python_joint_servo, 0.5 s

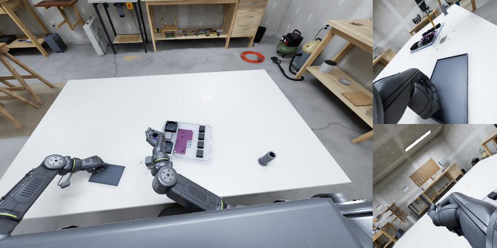R joints 0 2 -59 109 112 51 -30, 423 125 1004, 64 76 -9, 77 -64 1, 0, tips 29 55 86, 17 33 56, 4 30 58, -7 25 57, -17 24 54. L joints -3 54 -14 75 97 -60 -81, 377 401 761, -6 -4 -100, -50 86 0, 0, tips 15 -34 89, 16 -45 91, 6 -37 55, -8 -35 49, -18 -34 45. Torso joints 793. Base. Head -6 54. Camera 125 -5 1454, 58 -6 -81, -10 -99 0
right.servo_j([0.008, 0.032, -1.028, 1.905, 1.955, 0.882, -0.529])
right.gripper.move(0.000)
right.move_thumb(0.029, 0.055, 0.086)
right.move_index(0.017, 0.033, 0.056)
right.move_middle(0.004, 0.030, 0.058)
right.move_ring(-0.007, 0.025, 0.057)
right.move_little(-0.017, 0.024, 0.054)
left.servo_j([-0.051, 0.938, -0.245, 1.317, 1.698, -1.041, -1.419])
left.gripper.move(0.000)
left.move_thumb(0.015, -0.034, 0.089)
left.move_index(0.016, -0.045, 0.091)
left.move_middle(0.006, -0.037, 0.055)
left.move_ring(-0.008, -0.035, 0.049)
left.move_little(-0.018, -0.034, 0.045)
torso.move(0.793)
base.move(0.000, 0.000, 0.000)
head.move(-0.104, 0.942)

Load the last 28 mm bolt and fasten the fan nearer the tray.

right.servo_j([0.007, 0.032, -1.028, 1.909, 1.961, 0.885, -0.538])
right.move_thumb(0.029, 0.057, 0.085)
right.move_index(0.016, 0.038, 0.048)
right.move_middle(0.004, 0.038, 0.044)
right.move_ring(-0.009, 0.035, 0.044)
right.move_little(-0.019, 0.034, 0.038)
left.servo_j([-0.102, 1.004, -0.219, 1.450, 1.712, -1.061, -1.373])
left.move_thumb(0.015, -0.035, 0.089)
left.move_index(0.016, -0.044, 0.090)
left.move_ring(-0.008, -0.035, 0.050)
head.move(-0.104, 0.943)
